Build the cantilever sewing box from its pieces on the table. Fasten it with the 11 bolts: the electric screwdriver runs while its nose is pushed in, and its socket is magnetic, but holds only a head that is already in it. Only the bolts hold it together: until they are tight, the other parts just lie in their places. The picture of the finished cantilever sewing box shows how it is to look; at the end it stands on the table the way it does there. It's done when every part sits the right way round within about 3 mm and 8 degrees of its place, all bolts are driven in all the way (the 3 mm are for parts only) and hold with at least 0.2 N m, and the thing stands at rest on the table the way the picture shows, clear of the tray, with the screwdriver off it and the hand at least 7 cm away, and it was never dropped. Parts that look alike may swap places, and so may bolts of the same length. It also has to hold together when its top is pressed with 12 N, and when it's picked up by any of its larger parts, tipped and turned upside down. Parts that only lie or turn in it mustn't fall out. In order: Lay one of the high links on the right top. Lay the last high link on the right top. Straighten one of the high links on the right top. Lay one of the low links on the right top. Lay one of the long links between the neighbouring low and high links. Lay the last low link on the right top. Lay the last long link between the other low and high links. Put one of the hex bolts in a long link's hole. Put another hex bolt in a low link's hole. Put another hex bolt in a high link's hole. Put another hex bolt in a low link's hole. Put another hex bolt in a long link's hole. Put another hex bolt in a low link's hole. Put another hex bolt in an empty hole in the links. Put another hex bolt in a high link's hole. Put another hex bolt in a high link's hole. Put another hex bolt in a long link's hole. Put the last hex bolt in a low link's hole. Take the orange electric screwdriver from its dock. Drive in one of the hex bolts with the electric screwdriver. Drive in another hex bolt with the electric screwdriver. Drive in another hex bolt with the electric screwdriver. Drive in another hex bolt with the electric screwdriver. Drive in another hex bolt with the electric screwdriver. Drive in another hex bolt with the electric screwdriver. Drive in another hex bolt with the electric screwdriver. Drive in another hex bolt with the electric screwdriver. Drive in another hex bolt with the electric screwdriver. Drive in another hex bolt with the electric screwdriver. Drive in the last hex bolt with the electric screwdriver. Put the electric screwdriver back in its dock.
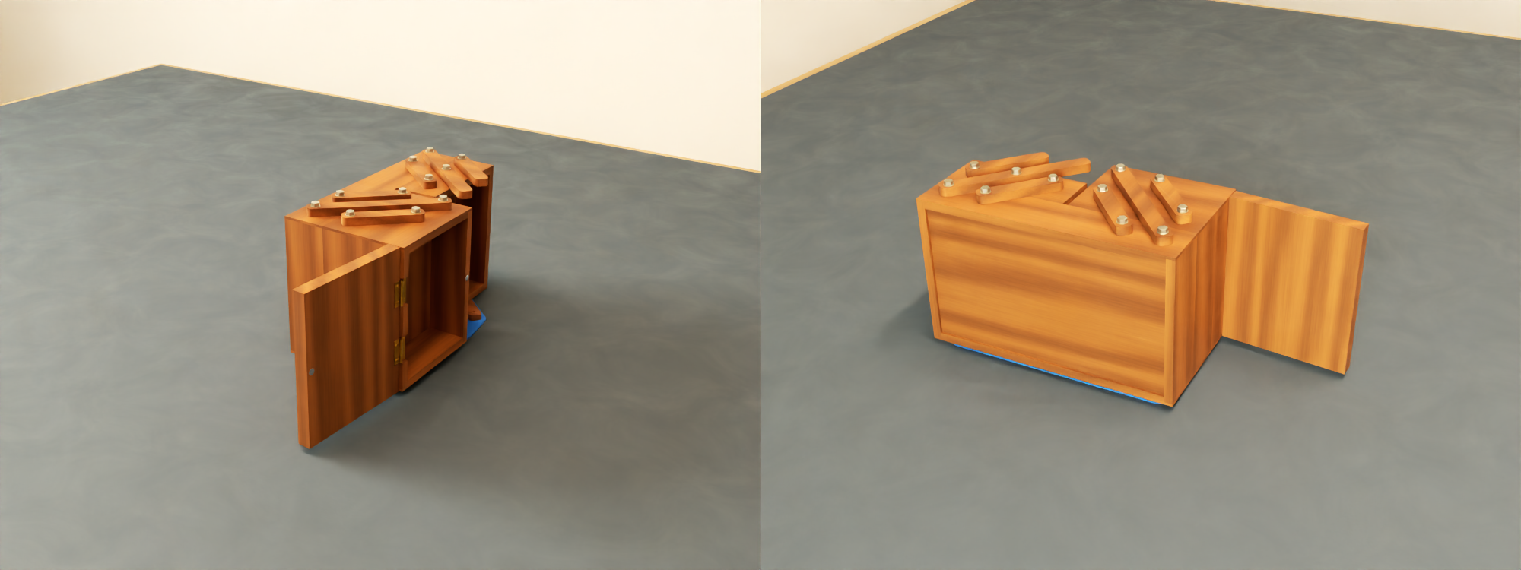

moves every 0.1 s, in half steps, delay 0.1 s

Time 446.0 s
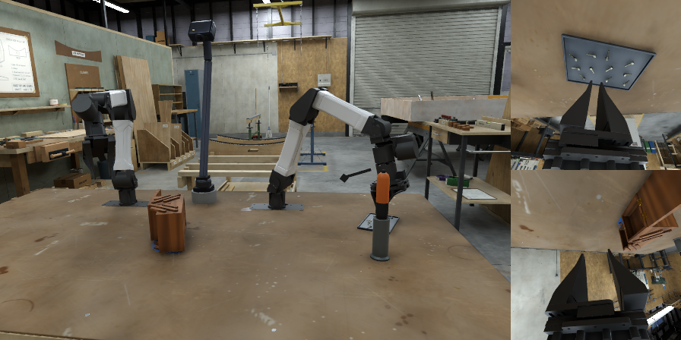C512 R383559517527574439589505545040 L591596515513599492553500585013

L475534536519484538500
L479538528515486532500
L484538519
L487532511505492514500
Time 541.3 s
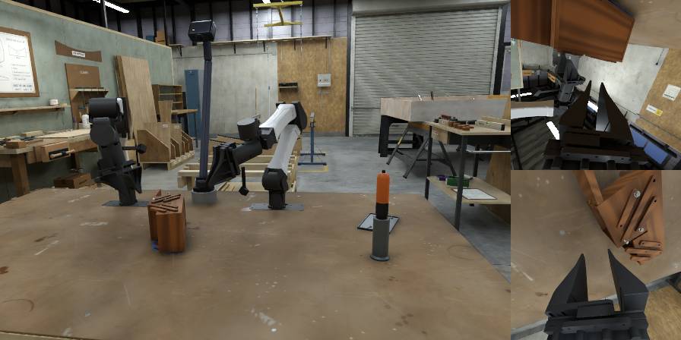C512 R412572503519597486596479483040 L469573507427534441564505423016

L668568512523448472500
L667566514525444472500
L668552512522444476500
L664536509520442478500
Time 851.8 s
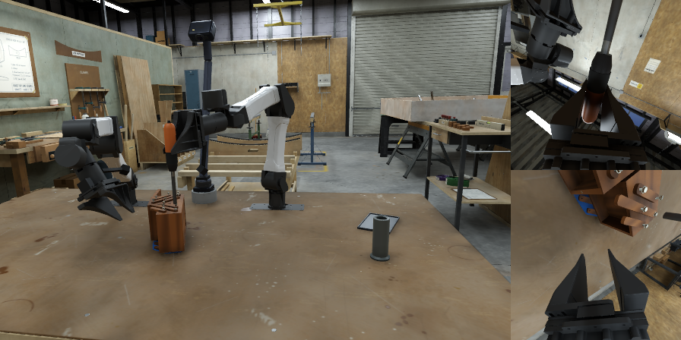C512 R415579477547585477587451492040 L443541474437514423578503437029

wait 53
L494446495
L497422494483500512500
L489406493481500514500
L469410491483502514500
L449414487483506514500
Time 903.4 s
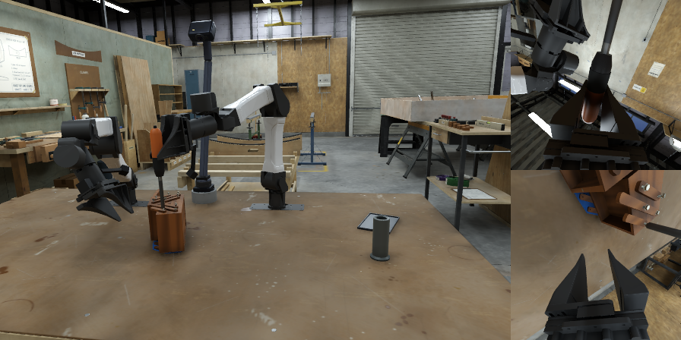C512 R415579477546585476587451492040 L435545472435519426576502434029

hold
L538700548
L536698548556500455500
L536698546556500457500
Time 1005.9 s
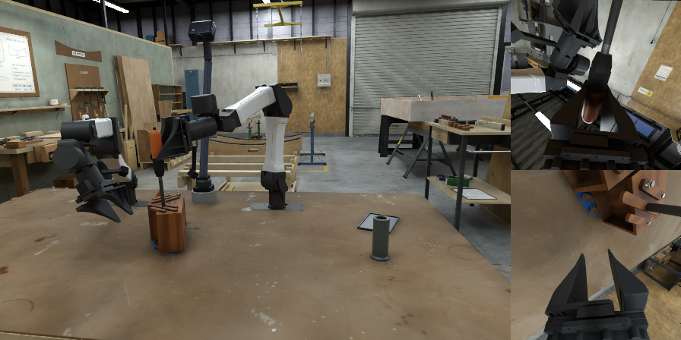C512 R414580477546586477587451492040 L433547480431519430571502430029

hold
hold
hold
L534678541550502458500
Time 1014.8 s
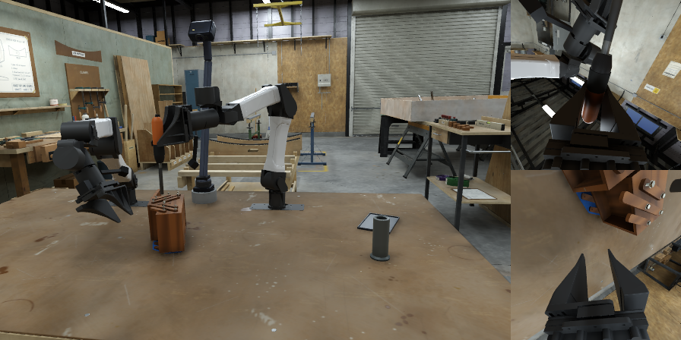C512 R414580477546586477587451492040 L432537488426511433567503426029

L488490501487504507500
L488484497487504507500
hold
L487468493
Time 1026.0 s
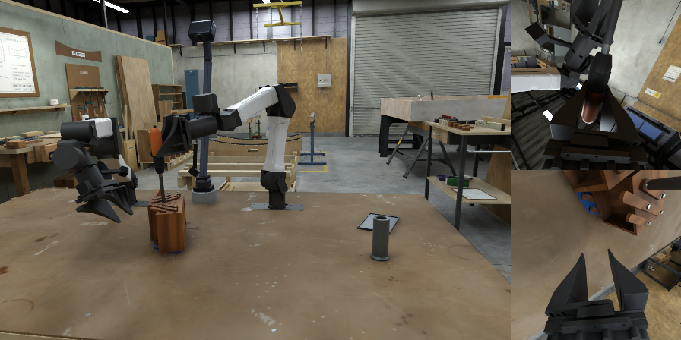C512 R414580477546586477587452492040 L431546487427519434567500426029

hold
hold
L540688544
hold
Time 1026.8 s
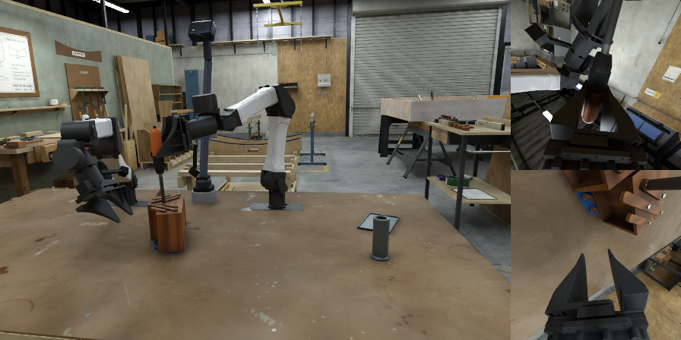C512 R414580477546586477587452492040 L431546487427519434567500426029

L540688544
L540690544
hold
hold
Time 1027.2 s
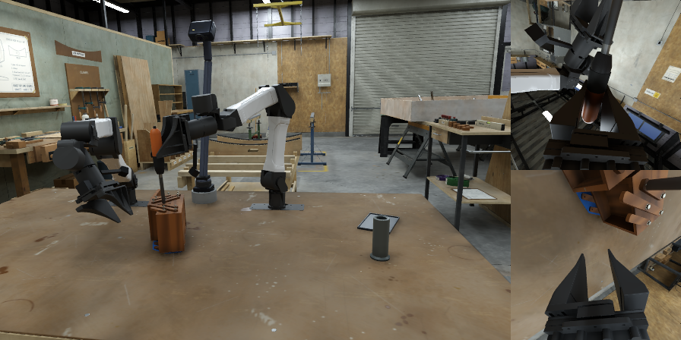C512 R414580477546586477587452492040 L431546487427519434567500426029

L540690544
hold
hold
hold
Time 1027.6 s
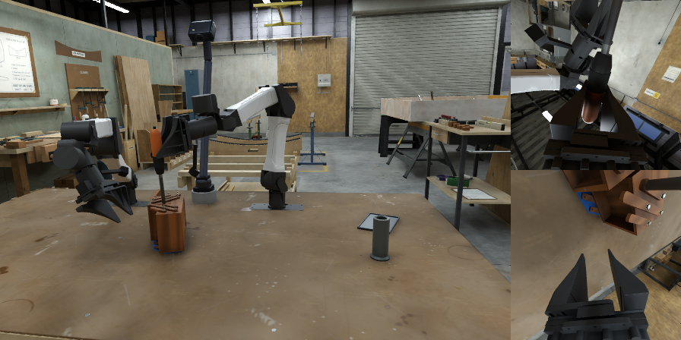C512 R414580477546586477587452492040 L431547487427519434567500426029

hold
L542690544
hold
hold
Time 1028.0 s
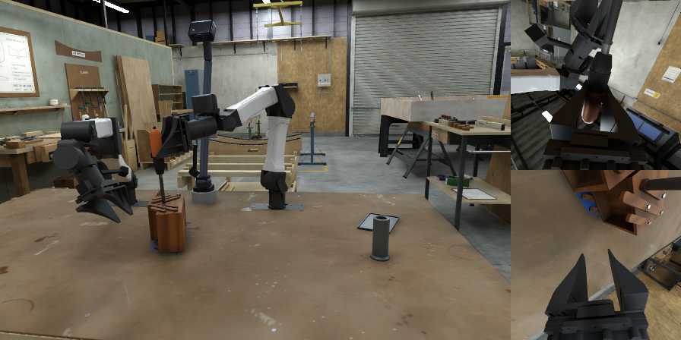C512 R414580477546586477587452492040 L431547487427519434567500426029

hold
L540690546
hold
hold
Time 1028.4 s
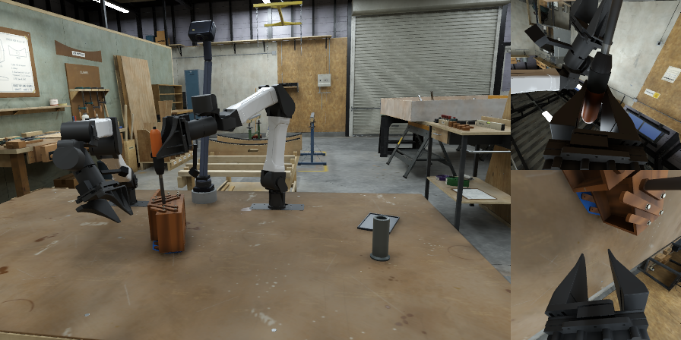C512 R414580477546586477587452492040 L431547487427519434567501426029

hold
hold
hold
hold
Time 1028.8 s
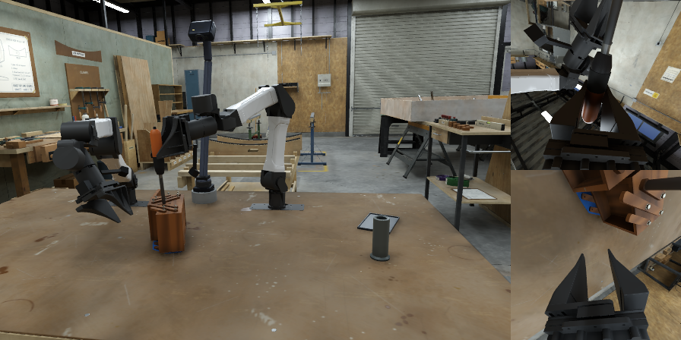C512 R414580477546586477587452492040 L431547487427519434567501426029

hold
hold
hold
L529648535540502462500
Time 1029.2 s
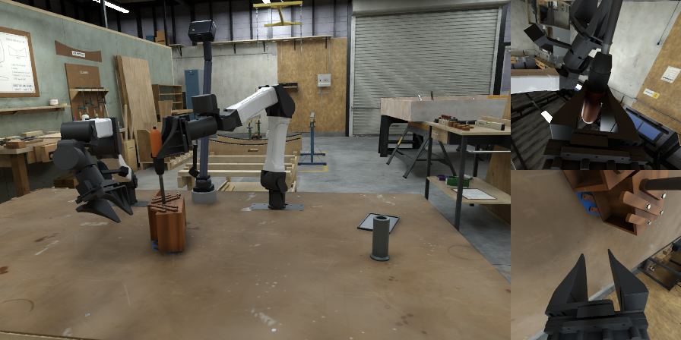C512 R414580477546586477587452492040 L431547487427519434567501426029

L512584519522502480500
L501530508507502495500
L494484499495502506500
L490470497491502509500
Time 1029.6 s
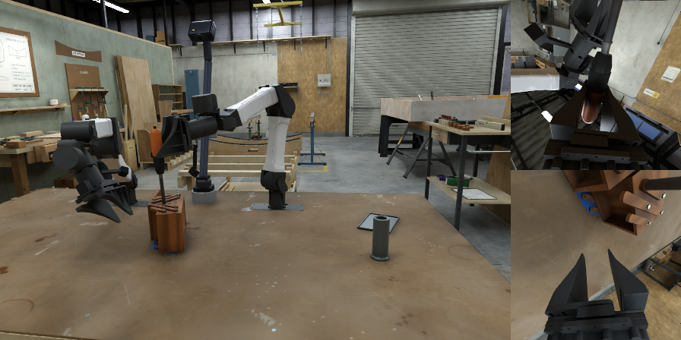C512 R414580477546586477587452492040 L431545487427517434568502426029

L490472495
hold
hold
hold
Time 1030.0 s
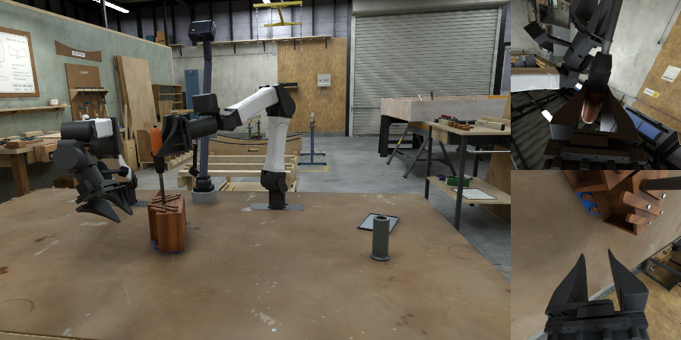C512 R414580477546586477587452492040 L431545487427517434568502426029

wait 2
L490472497491502507500
L494438499485502515500
L500392502477500526500
L504374504473500528500
L506368505469500527500
L505364507469500527500
L505364509473500530500
L501388506477500526500
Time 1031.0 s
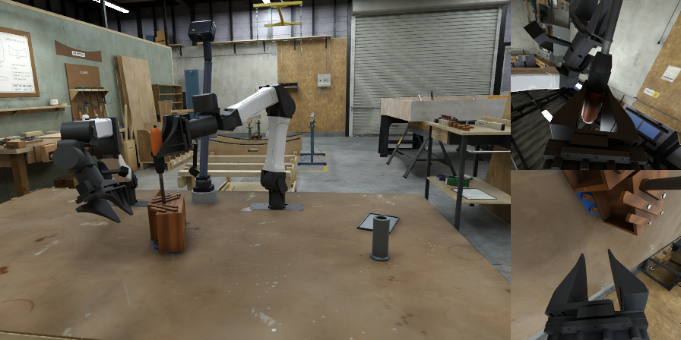C512 R414580477546586477587452492040 L431544487427516433568502427029

L498418502482500518500
L496428500482500516500
L494440497485500515500
hold
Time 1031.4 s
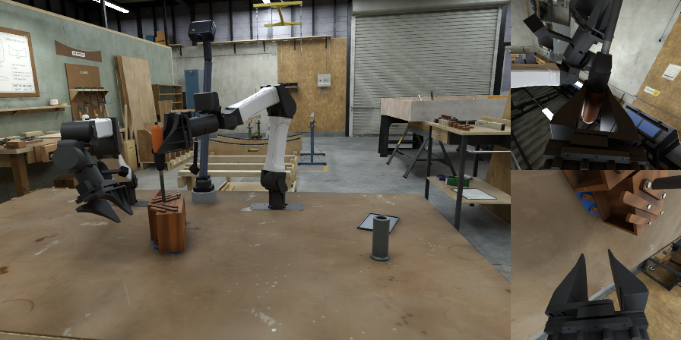C512 R414580477546586477587452492040 L432543488427515433568502426029

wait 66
R492498519493480509500 L498428498
R486488543478448518500 L502406502484500517500
R484480565470428523500 L500404518486504517500
R487468575464422523500 L496410544488510517500
R494452564462432517500 L490406559486514523500
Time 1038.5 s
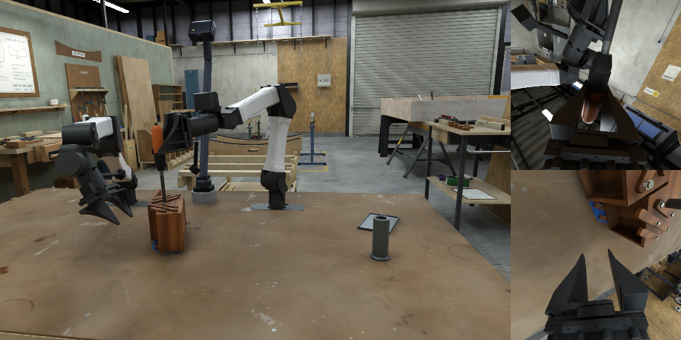C512 R412583484544589485590457511040 L432543488427516434567502426029

R498450546467450511500 L484398567481516528500
R497464528475468508500 L484408561481516528500
L490434543
L492464523488508519500
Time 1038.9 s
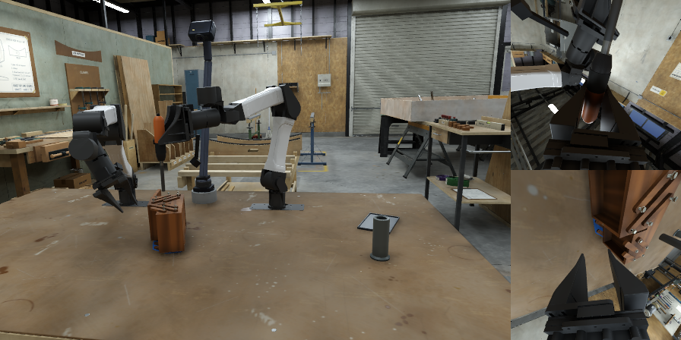C512 R413578491544588484587462532040 L431537496422511438562503422029

L489488509493504513500
R498490498490494503500 L488490503495504512500
L486478501
L484468499
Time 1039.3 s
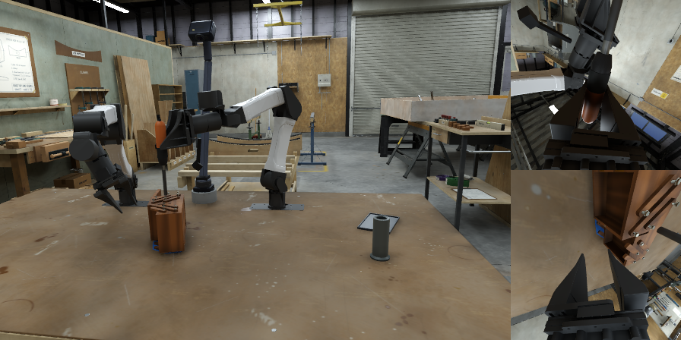C512 R412579491544589484587463534040 L431541497422514439562503422029

hold
L484466499
hold
hold
hold
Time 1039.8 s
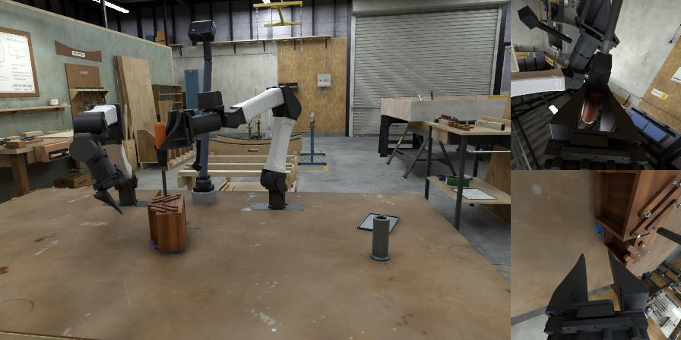C512 R412579491544589484587463534040 L431542497422514439562503421029

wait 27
L488464497491502511500
L495470491489500507500
L497474490492498503500
L497480490
L495482493495500506500
L488480497497502510500
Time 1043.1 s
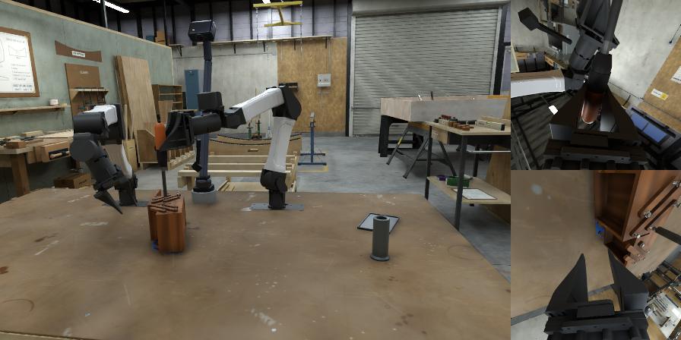C512 R412579491544589484587463534040 L431543497422515439562503422029

L486480499499502512500
L486486501503504510500
L488488497499502508500
L495488489492498501500
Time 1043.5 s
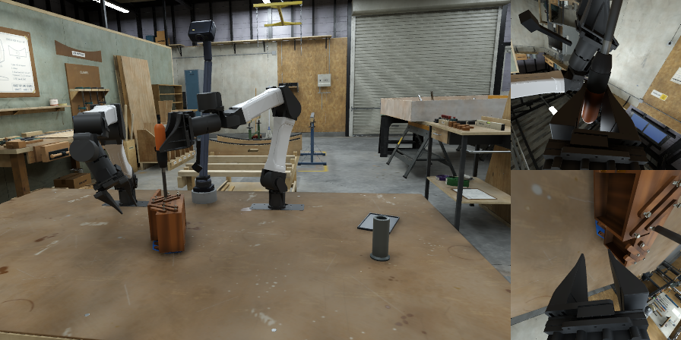C512 R412579491544589484587463534040 L431543497422515439562504422029

L497488486488498497500
hold
L495488489494498501500
L488488499501502508500
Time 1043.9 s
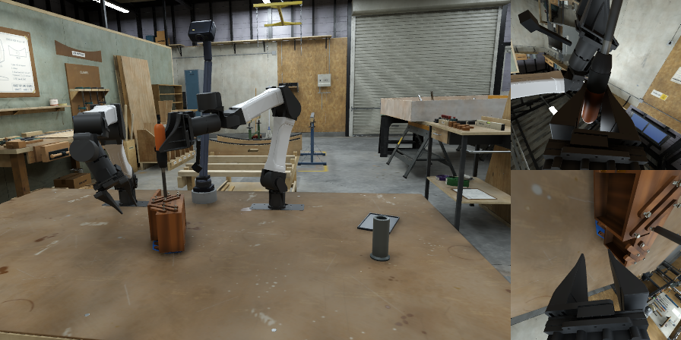C512 R412579491544589484587463534040 L431543497422515439562502422029

L484488504505504511500
L484488504507504511500
L486490499501502508500
L495490489494498501500
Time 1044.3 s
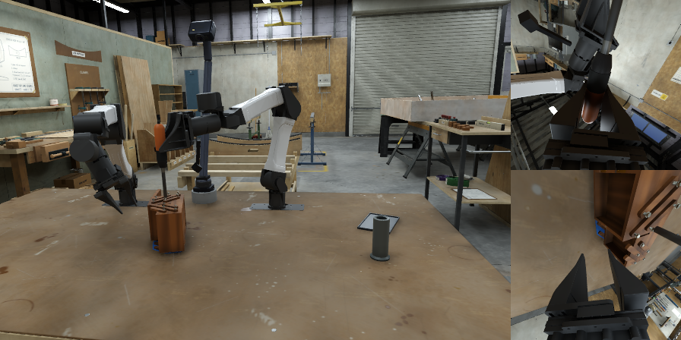C512 R412579491544589484587463534040 L430543497422515439562504422029

L499490484488496497500
L499492484
L495492489494498499500
L488492499501502506500
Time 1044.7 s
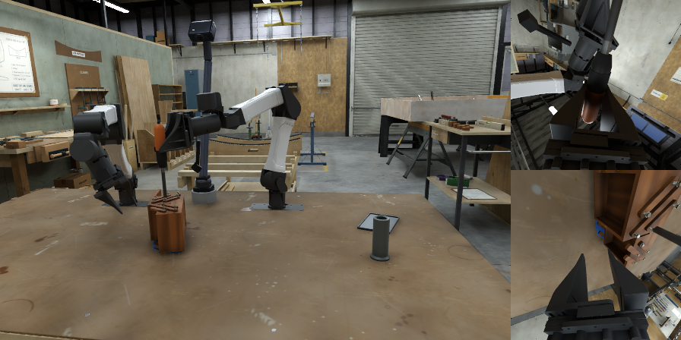C512 R412579491544589484587463534040 L431543496422515439562502422029

L486492505507504511500
L484494504
L488494499503502506500
L495494489494498499500
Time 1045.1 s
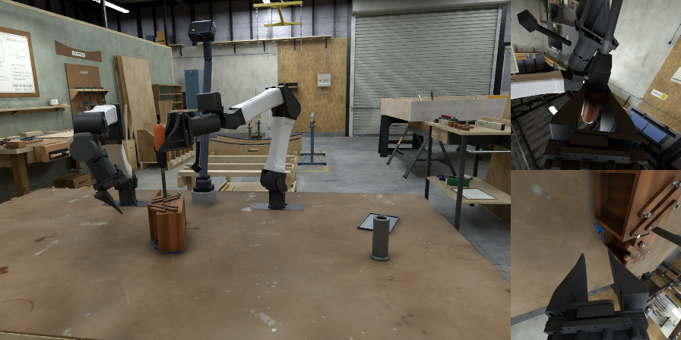C512 R412579491544589484587463534040 L430543497422515439562504422029

L499494486490498495500
L499494484
L495494489494500499500
L488494499503502506500
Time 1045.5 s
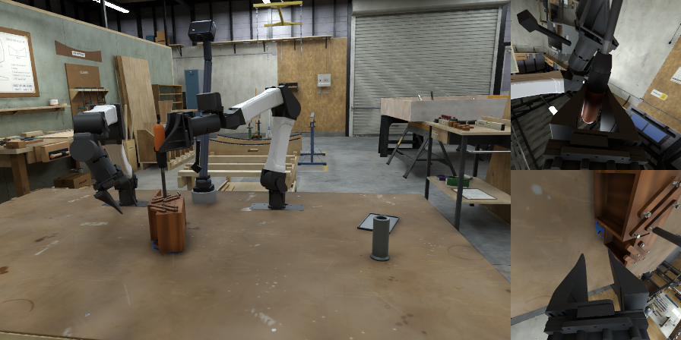C512 R412579491544589484587463534040 L431543496423515438562502422029

L486494505507504509500
L486494503
hold
L488494501503502506500
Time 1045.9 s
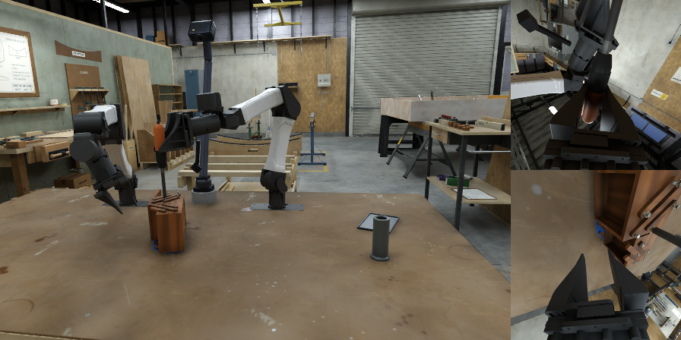C512 R412579491544589484587463534040 L430543496422515439562503422029

hold
hold
hold
hold
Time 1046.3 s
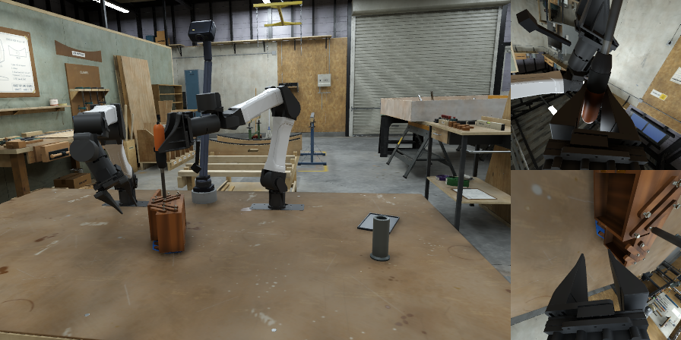C512 R412579491544589484587463534040 L430543496422515439562503422029

hold
hold
hold
hold
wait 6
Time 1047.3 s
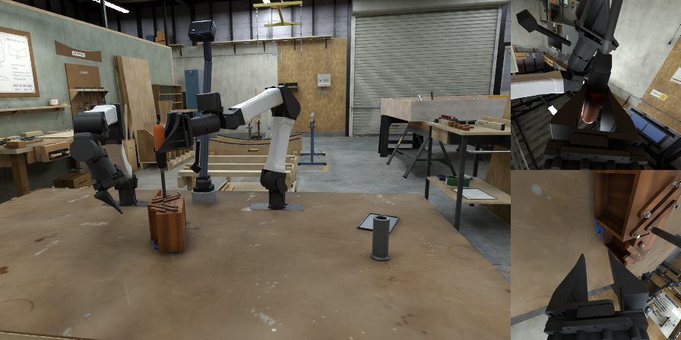C512 R412579491544589484587463534040 L430543496422515439562503422029

hold
hold
hold
hold
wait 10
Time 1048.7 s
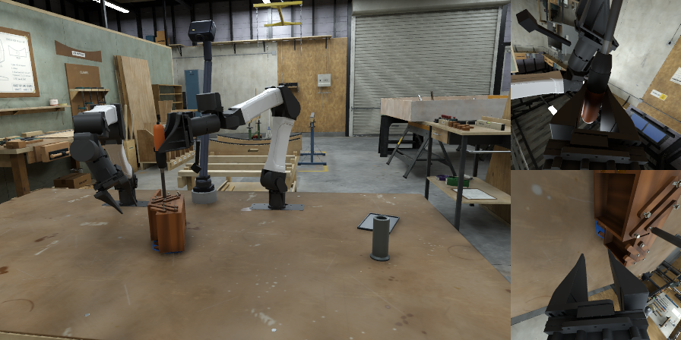C512 R412579491544589484587463534040 L430543496422515439562504422029

hold
L492504501504502502500
L502534502509502491500
L511570507514500479500
L521610514523500466500
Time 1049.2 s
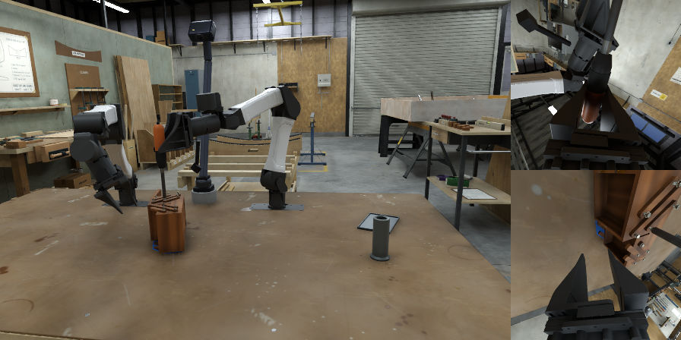C512 R412579491544589484587463534040 L430543496422515439562503422029

L528646523534500457500
L535672531543500450500
L543694536547500444500
L545694538549500444500
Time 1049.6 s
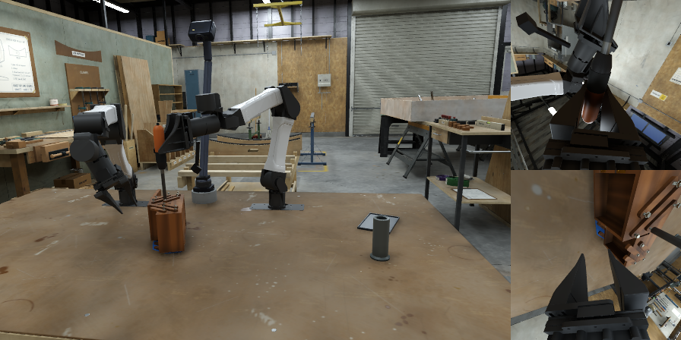C512 R412579491544589484587463534040 L430545496423517439562502422029

L545690538
hold
hold
L542686540549500448500
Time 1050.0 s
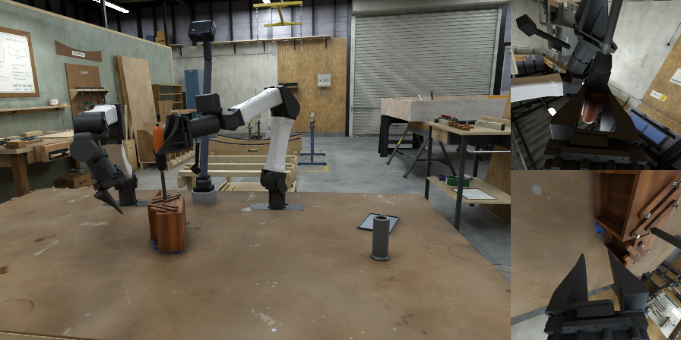C512 R412579491544589484587463534040 L430546496423518439562502422029

L542686540551500450500
hold
hold
hold
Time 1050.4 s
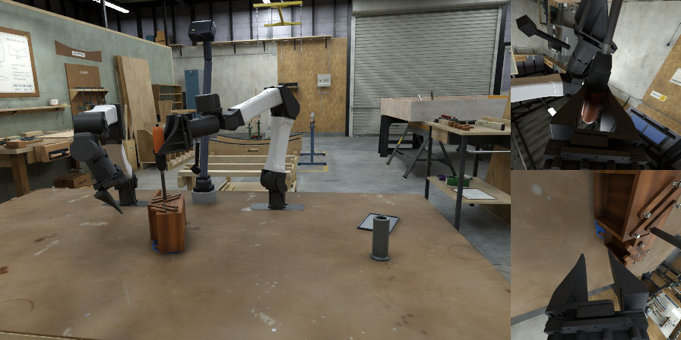C512 R412579491544589484587463534040 L430546496423518439563502422029

hold
L542686542
hold
hold
